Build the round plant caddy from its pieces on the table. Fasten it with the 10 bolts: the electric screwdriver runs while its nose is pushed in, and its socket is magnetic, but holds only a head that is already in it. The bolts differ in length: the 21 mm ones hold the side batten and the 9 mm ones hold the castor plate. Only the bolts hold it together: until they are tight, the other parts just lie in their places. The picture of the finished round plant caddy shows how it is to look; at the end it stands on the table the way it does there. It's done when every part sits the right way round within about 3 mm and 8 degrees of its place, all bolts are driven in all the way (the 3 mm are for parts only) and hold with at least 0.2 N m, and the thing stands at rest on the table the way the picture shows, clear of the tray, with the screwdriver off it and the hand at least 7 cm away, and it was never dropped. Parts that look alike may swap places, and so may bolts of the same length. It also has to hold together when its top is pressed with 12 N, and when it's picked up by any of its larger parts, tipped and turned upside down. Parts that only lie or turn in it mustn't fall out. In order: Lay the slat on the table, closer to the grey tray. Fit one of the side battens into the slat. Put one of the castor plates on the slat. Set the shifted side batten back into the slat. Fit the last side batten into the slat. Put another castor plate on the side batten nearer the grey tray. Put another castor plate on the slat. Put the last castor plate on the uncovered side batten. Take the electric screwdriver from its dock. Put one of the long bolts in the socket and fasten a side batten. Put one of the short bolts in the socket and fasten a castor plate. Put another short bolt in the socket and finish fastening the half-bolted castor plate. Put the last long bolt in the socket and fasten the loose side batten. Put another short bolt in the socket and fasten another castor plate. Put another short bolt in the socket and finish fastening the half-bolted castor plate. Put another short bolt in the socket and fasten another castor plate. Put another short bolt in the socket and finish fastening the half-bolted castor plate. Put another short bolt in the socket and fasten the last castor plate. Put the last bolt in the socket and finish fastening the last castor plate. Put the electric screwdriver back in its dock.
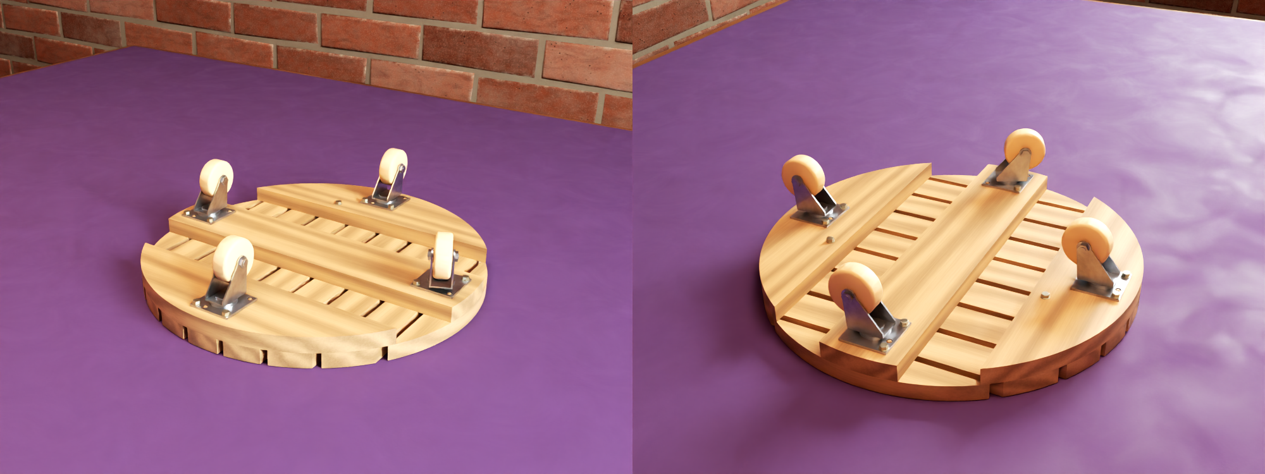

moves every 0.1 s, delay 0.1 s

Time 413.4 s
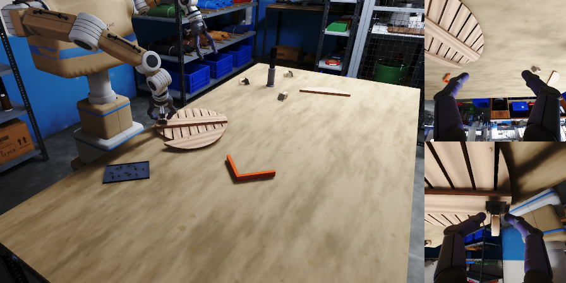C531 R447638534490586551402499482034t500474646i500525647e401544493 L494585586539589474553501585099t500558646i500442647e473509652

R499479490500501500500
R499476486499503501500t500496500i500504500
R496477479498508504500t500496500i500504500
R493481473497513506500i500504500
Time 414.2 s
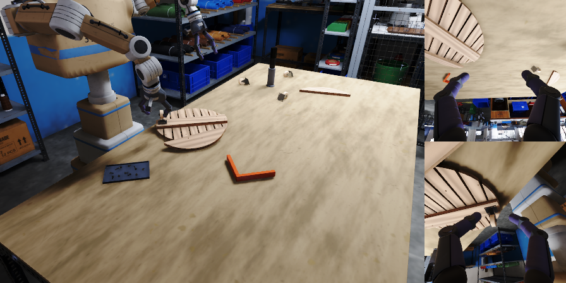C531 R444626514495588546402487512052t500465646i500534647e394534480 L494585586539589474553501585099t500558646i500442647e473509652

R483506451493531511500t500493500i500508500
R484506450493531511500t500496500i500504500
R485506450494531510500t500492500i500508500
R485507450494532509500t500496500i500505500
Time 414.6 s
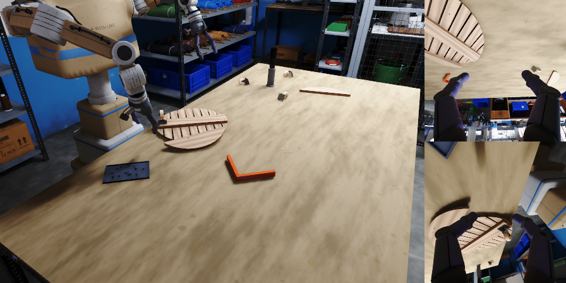C531 R438629491500592539421476556066t500458646i500541647e386535470 L494585585539588474553501585099t500558646i500442647e473509652

R484506452494532508500t500493500i500507500
R483505451494533508500i500505500
R484505453495532507500t500496500i500505500
R485504454496530506500
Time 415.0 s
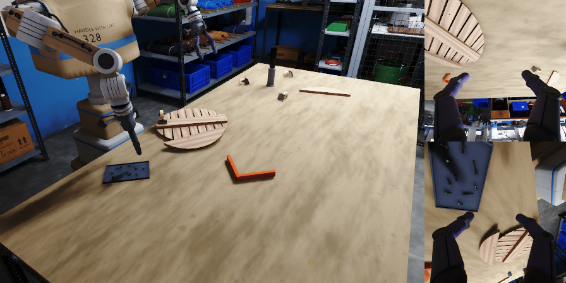C531 R432632468505595530460474588080t500451647i500548647e379538464 L494585585539589474553501585099t500558646i500442647e473509652

R487503462497525504500
R489502470497521503500
R492500479497514502500
R494500487498509502500
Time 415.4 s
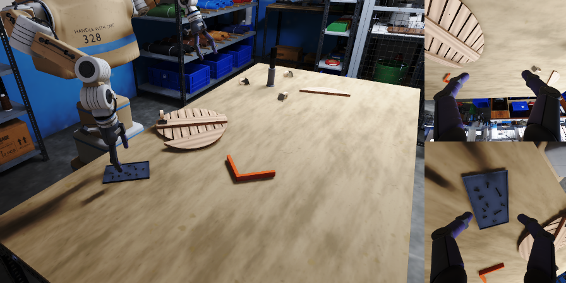C531 R427635450508597523500477597084t500449647i500550647e376541461 L494585585539589474553501585099t500558646i500442647e473509652

R497499494499505501500
hold
hold
R498499502
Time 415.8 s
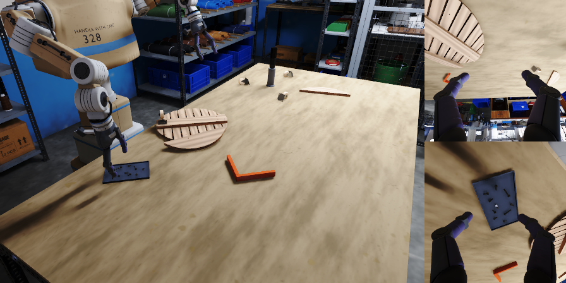C531 R426635446509597521509479597084t500449647i500550647e376542461 L494585585539589474553501585099t500558646i500442647e473509652

hold
hold
hold
B500500507
B500500519
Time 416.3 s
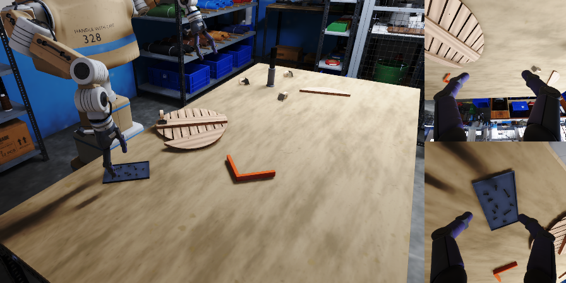C531 R426635446509597520509479597084t500449647i500550647e375542461 L494585585539589474553501585099t500558646i500442647e473509652

B500500533
B500500546
B500500556
B500500564
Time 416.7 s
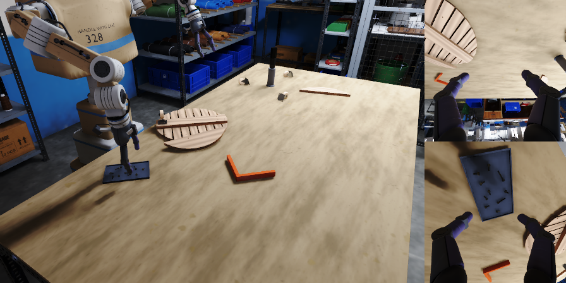C531 R439635452507597521500479598084t500449647i500550647e387542463 L494585597541589478545501589099t500558646i500442647e466509662

B501501570
B501501573
B500500571
B500500568
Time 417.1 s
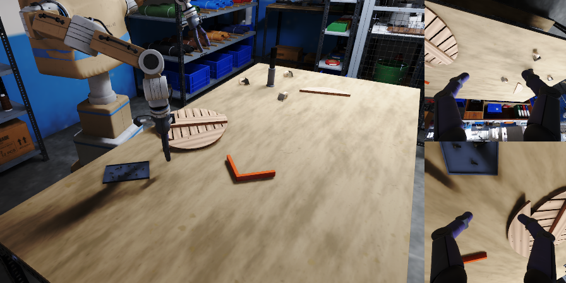C531 R465635470502597522480479596084t500449647i500550647e412542470 L489585623545589487526501597099t500558646i500442647e448509681

B500500558
B500500549
B500500537
B500500524
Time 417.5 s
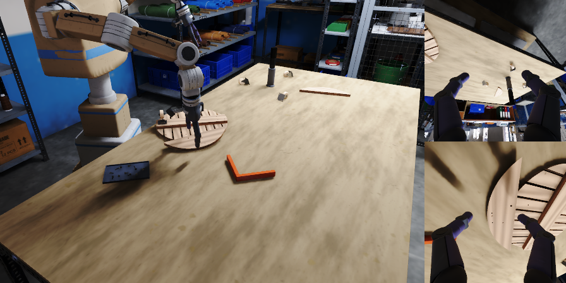C531 R484635490498598522463479590084t500449647i500551647e432542480 L480585645546588495508501600099t500558646i500442647e429509694

hold
hold
hold
hold
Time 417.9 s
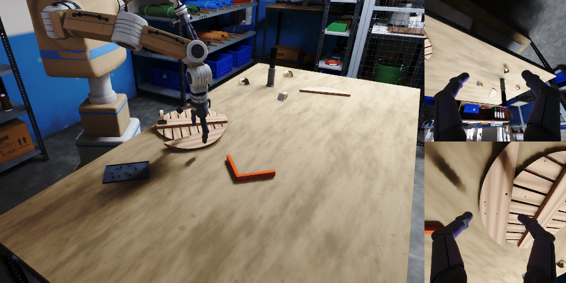C531 R488635495497598522459479589084t500449647i500551647e436542483 L477585650546588497504501600099t500558646i500442647e425509697

hold
hold
hold
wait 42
R498502502
